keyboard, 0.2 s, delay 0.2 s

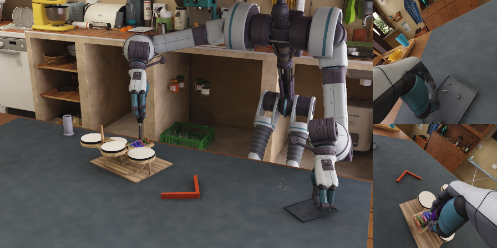R -177 593 1637, 3 100 -1, -11 -1 -99, 24, tips 21 36 153, 33 78 154, 9 83 154. L 427 758 1198, -3 100 -3, -4 3 100, 0, tips 24 -45 133, 27 -72 135, 8 -54 93. Base. Camera 1547, 0 37 93, 100 0 0

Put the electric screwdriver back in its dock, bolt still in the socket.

R> a1 x15 middle 0 1 1
